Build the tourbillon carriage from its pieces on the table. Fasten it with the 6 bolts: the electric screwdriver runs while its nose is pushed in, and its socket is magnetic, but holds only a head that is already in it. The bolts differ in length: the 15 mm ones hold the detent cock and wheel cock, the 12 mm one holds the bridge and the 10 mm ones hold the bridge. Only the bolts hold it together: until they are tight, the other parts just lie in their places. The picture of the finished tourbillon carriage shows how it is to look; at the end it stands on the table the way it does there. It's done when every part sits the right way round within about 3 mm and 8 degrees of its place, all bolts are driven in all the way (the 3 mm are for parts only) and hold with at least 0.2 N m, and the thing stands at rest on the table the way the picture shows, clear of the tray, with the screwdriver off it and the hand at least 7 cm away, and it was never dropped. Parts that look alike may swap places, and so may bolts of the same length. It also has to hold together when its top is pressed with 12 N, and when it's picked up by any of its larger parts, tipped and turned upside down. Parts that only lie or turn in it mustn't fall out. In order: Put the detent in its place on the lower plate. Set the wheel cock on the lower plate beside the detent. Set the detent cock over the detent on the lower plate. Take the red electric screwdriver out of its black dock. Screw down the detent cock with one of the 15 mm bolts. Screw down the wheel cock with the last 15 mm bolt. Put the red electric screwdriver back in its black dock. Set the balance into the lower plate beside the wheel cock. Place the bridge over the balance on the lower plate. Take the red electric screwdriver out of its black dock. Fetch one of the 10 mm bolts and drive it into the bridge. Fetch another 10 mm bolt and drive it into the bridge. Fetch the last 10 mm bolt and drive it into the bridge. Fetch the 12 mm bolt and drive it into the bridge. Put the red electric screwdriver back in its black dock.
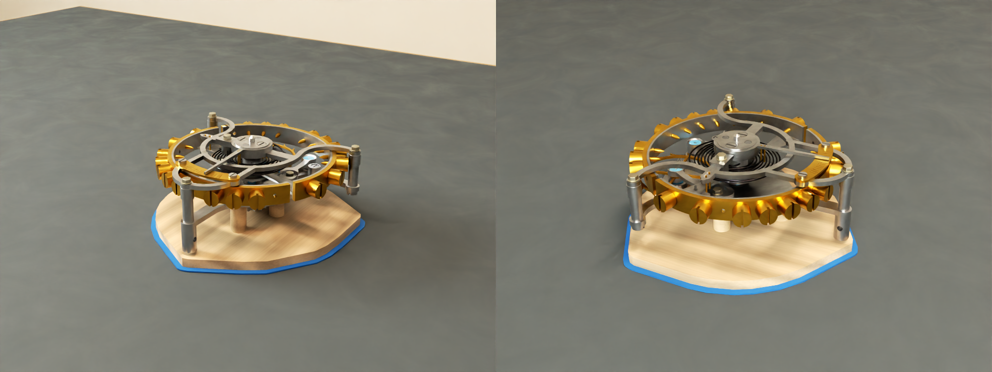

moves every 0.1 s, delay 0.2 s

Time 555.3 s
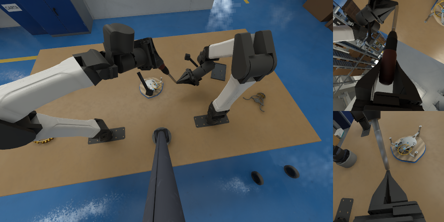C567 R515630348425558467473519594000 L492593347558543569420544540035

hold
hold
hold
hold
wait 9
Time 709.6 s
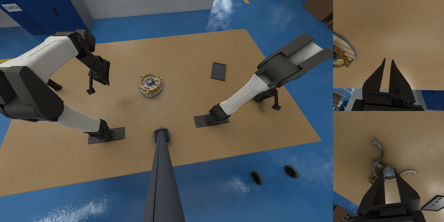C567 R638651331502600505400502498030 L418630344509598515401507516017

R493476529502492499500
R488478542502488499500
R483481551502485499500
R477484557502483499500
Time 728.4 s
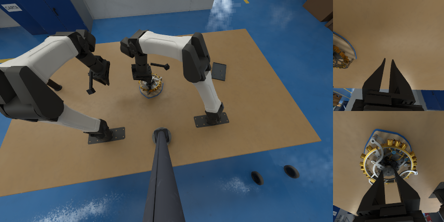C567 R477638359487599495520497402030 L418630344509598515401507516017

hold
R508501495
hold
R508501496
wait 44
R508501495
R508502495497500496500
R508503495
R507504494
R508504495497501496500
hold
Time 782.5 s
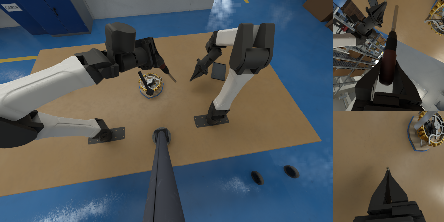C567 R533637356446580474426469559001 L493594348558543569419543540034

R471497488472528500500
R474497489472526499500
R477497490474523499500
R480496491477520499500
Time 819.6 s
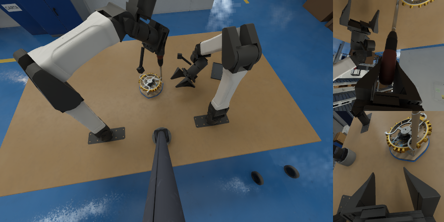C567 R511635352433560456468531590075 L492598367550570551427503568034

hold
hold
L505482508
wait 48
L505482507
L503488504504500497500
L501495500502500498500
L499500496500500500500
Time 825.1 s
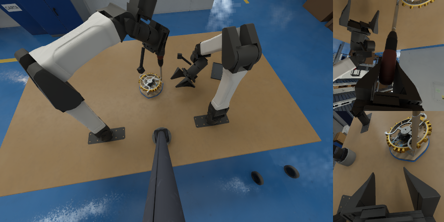C567 R511635352433560456468531590075 L492598368550570551427503568034

L496506494498500501500
L496507494497500502500
L497507493
L496507494
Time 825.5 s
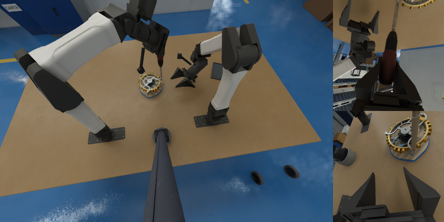C567 R511635352433560456468531590075 L492599367550570551427503568034

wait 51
L495510493496500503500
L492515493495500504500
L491522490492500506500
L488529487490500508500
L486536483488500510500
L483543479485500512500
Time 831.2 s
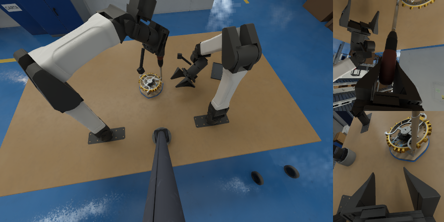C567 R511635352433560456468531590075 L492599367550570551427503568034

L479548476482499514500
L476554472480499516500
L475557470479500517500
L474557470
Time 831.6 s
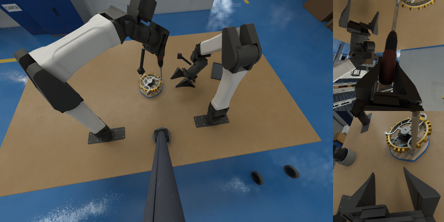C567 R511635352433560456468531590075 L492600367549571551426502568034

hold
hold
hold
hold
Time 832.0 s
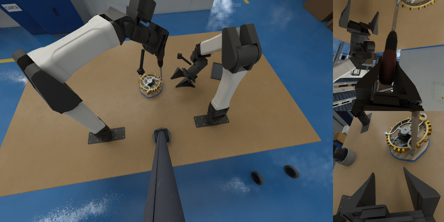C567 R511635352433560456468531590075 L492600367549570551427502568034

L475557471
hold
hold
L475556471
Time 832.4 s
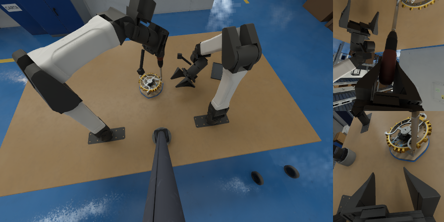C567 R511635352433560456468531590075 L491601367549570551427502568034

hold
L475556472
hold
L475557471
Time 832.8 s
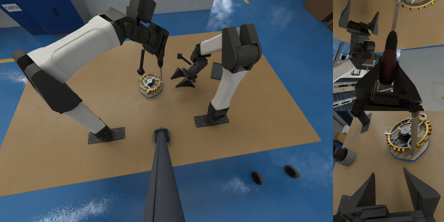C567 R511635352433560456468530590075 L491601367549570551427502568034

hold
hold
hold
L475557471
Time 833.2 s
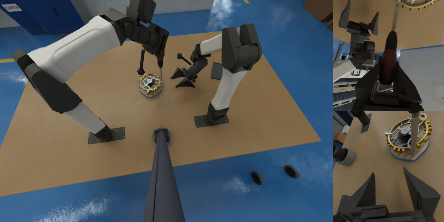C567 R511635352433560456468530590075 L491601367549570551427502568034

hold
hold
hold
hold
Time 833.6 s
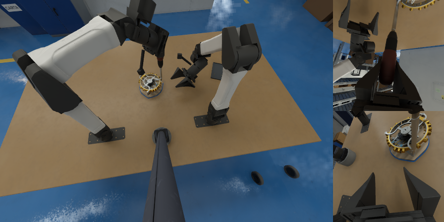C567 R511635352433560456468530590075 L491601367549570551427502568034

hold
hold
hold
hold
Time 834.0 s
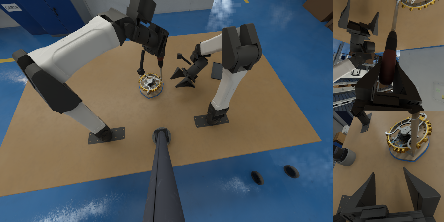C567 R511635352433560456468530590075 L491601367549570551427502568034

L476556471
hold
L475556472478499517500
hold
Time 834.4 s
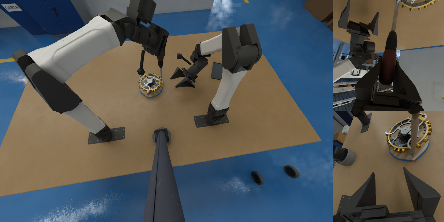C567 R511635352433560456468530590075 L492601367549571551427502568034

hold
hold
hold
L476556471
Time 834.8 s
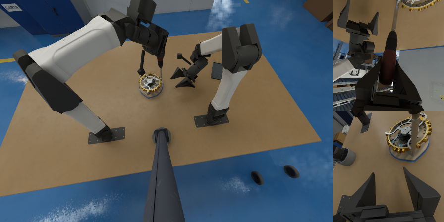C567 R511635352433560456468530590075 L491601367549571551426503567034

hold
L476556471478501518500
hold
hold
hold
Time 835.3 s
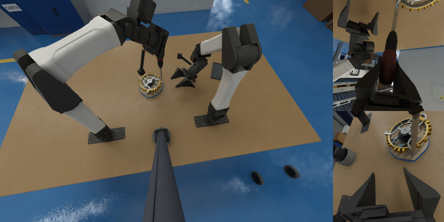C567 R511635352433560456468530590075 L491601367548571551426502567034

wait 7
L479548475482501515500
L485533482487501510500
L490518490492501506500
L497503496498501502500
L502489502503500499500
L505476507508500495500
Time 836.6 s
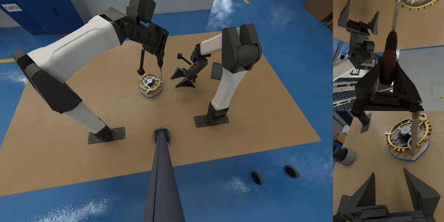C567 R511635352433560456468530590075 L492600367550570552426503567034

L506466511511500493500
L507461513512500491500
L510456513514500490500
L511451514516500489500
L510447516517500488500
L511442517518500487500
L513441516
L512442517519500487500
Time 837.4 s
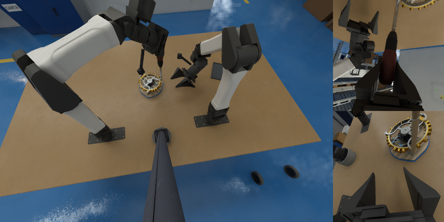C567 R511635352433560456468530590075 L492599367551569552426504567034

hold
hold
hold
hold
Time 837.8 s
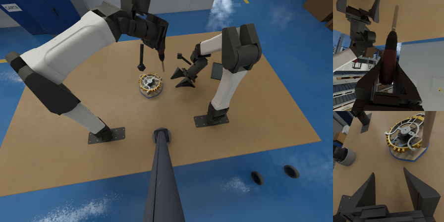C567 R511635352433560456468530590075 L494591370555561558426503567034

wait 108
R500501500500500500460 L505473507
R502502501503498500460 L505473504508499492500
R504503501506495501460 L505473500508497490500
R509504502512490502462 L505474491506493485500
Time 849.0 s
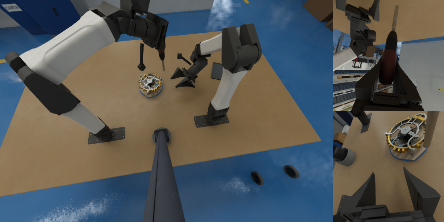C567 R511635352433560456468530590060 L494591370555561558426503567034

R515505504519486503500 L506475482505490481500
R522506506524481504500 L506477472503488475500
R527508506527478505500 L505478466501486471500
R531509507529475505500 L503479466500486471500
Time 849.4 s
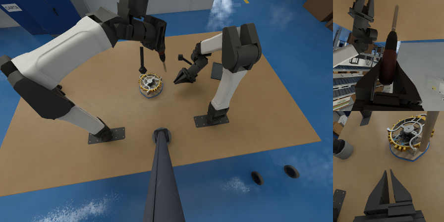C567 R514637353437565458456515589011 L494590364556556562421512560034

R533510507529473504500 L503480470501487472500
R536510508529471503500 L503480478502489476500
R537510509528471502500 L502479486504492480500
R539510511526470501500 L503477495505495485500
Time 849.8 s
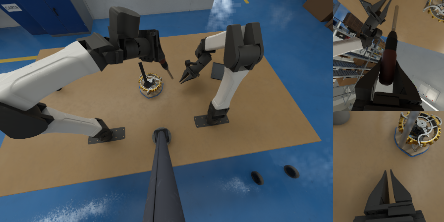C567 R524640355445575465432483571011 L493592351558546567419536546034

R540510512525469500500
R542509514524468500500 L505472504
R545508515523467499500
R547507518522466498500
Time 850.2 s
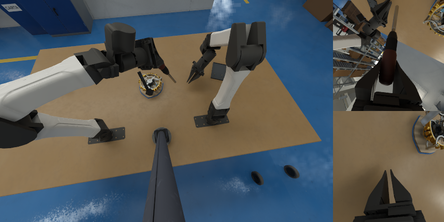C567 R537643359455585472413465534011 L492594347558544569419543540034

R549506520521465497500 L506472505
R550504521519465496500
R551502521517464495500
R552500521515464494500
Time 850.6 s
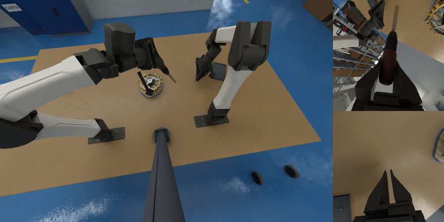C567 R553646365467592480407464487011 L492594347558544569419543540034

R552498520514463493500
R553495521512463492500
R553493521510462491500
R551492521508464491500
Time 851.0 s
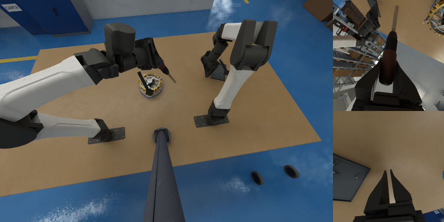C567 R571646372481597486421477443011 L492594347558544569419543540034

R548494519506466491500
R539499515504472493500
R528504511503480494500
R517507508502488496500
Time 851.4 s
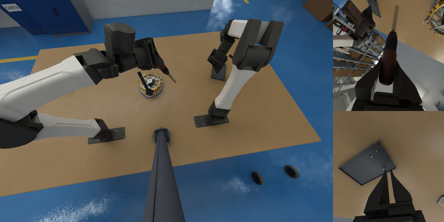C567 R588643379497600491450491414011 L492594347558544569419543540034

R509510504
R504509501
R502506500499499500500
hold
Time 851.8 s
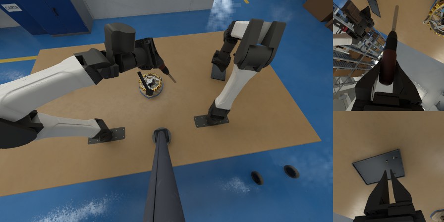C567 R594645381502600494462495408011 L492594347558544569419543540034

hold
hold
hold
hold
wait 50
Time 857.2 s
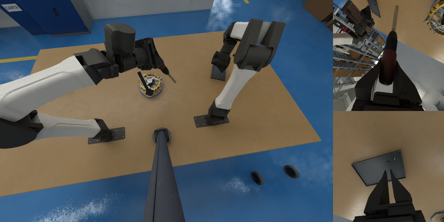C567 R594646381502600493463495407011 L492594347558544569419543540034

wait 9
R502505499
R502508499499501500500
R502513499499502499500
R502516499499503499500
R503517499
R502516499
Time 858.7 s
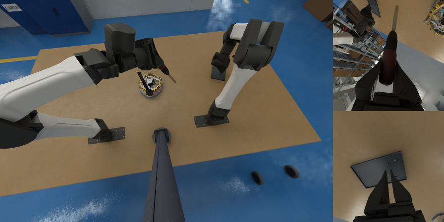C567 R594649381502600493461494408011 L492594347558544569419543540034

R501513499
R500510499
R501507499
hold
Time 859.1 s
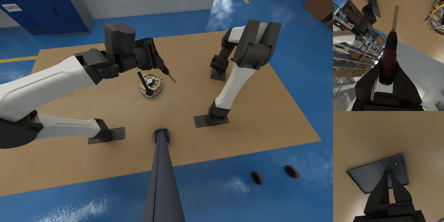C567 R594653381502600493461494408011 L492594347558544569419543540034

R501504499500501500489
hold
R500505498
hold
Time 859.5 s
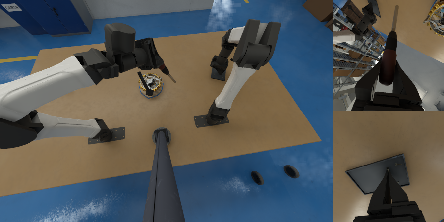C567 R595653381502600493460495409001 L492594347558544569419543540034

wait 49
R501504498
R501500498
R500496498
R499488498499502500500
R496481497499505501500
R489477495500510502500
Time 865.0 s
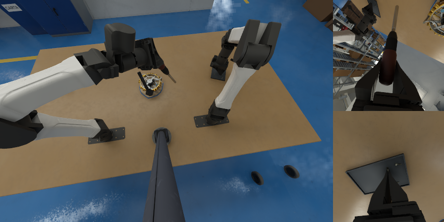C567 R594653381502600492460494409001 L492594347558544569419543540034

R480478491500516504500
R468484485498524506500
R459489480497530508500
R455492477495534509500
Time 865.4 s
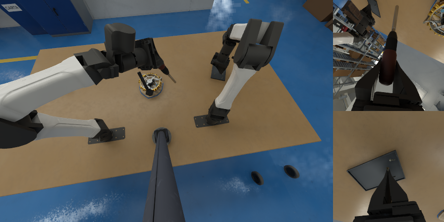C567 R590647378498600491448491415001 L492594347558544569419543540034

R453493476493536509500
R452494476491536509500
R451494476489536508500
R452493477487536508500
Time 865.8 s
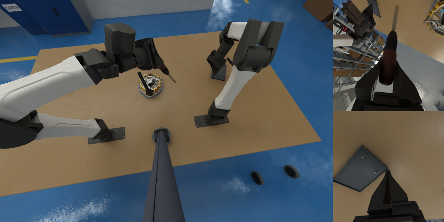C567 R575644371483598488421480443001 L492594347558544569419543540034

R453493479486535507500
R454493480484534507500
R455493480483534506500
R457492481481533505500
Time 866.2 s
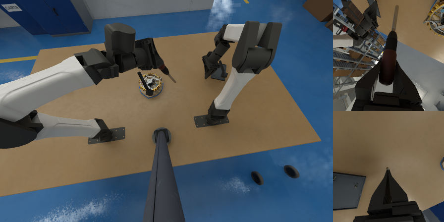C567 R559643364469594484407466484001 L492594347558544569419543540034

R459490482480533505500
R460488484479532504500
R462487485478531503500
R463489487477530503500
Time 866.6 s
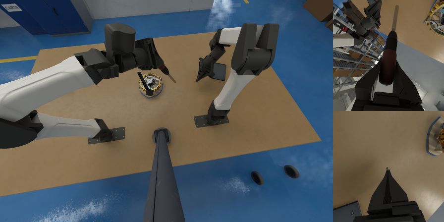C567 R544640357455587479412462529001 L492594347558544569419543540034

R466492488476529502500
R468495489474528502500
R470496490474527501500
R472496490473526501500
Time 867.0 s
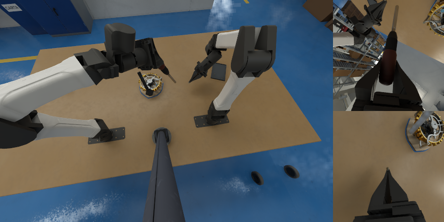C567 R532637353444579473431474567001 L492594347558544569419543540034

R473496491473525500500
R476497491474523500500
R479496493477519499500
R483495495483514499500
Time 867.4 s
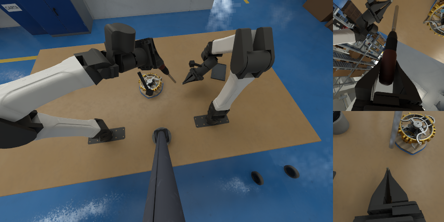C567 R522636350435569468456499590001 L492594347558544569419543540034

R487493497489509500500
R492493498494505500500
R495494499
hold
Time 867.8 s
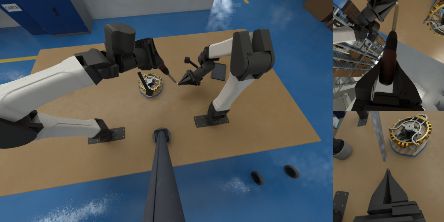C567 R517634348430563466470518594001 L492594347558544569419543540034

hold
hold
hold
hold
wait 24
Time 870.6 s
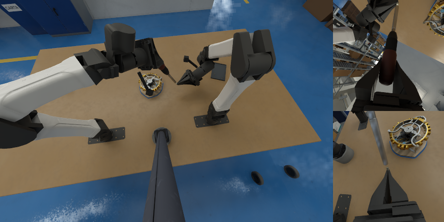C567 R516633348430563466472519594001 L492594347558544569419543540034

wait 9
R499497500
R498496500
R497494499
R496493500
R496493500
R496494500
R497495500
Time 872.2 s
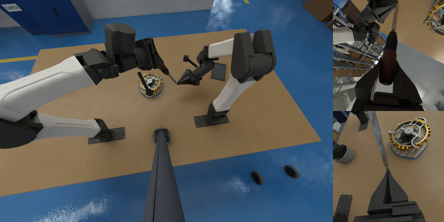C567 R515632348430563466471519594001 L492594347558544569419543540034

R497495500
hold
R498495501 L506472505
R497494501500501503500 L506475504506500492500
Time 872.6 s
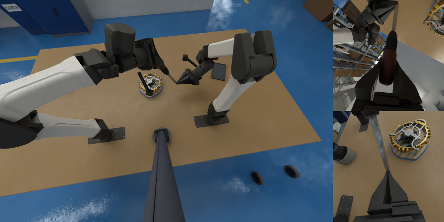C567 R514631347430563466472519594001 L492594347558544569419543540034

R496492501 L506478503505500493500
R496492501500501504500 L507479503
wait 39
L506480503
R495489501500501506500 L507486502503501494500
R493485502499502508500 L507493500501502496500
R491479501498502510500 L509499497499503497500
R488472501498503514500 L509507493496504499500
R484461502497505519500 L508524487491505503500
R481454503496505523500 L507535483488506505500
R487468503498504515500 L507516491493504501500
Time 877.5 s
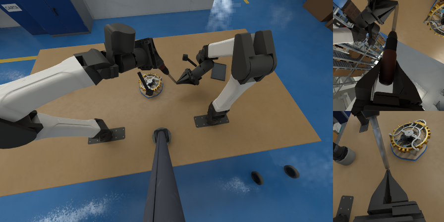C567 R514630347429561466472520594001 L493594347558544568419543541034

R494485502499502507500 L507494500500502496500
R497494501500501503500 L506484504504500494500
R500499501501500500500 L505478507506500493500
R500500501 L505476506506500493500
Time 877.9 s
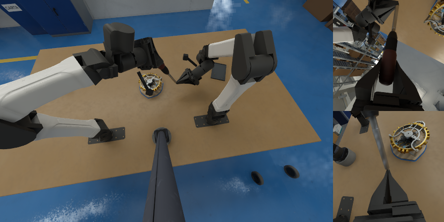C567 R514630347429562466472520594001 L492593347558543569419543540034

R500499500500500500500 L506476505506500493500
hold
hold
R499499500
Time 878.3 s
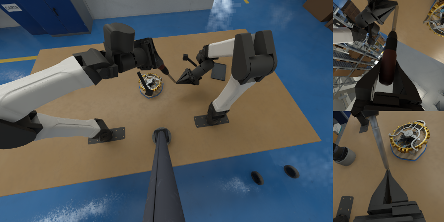C567 R514631347429562466472520594001 L492594347558544569419543540034

L507475506
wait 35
R501503500 L506473506507500492500
R503506499501499500500 L506472506
R502506498
R502505499
hold
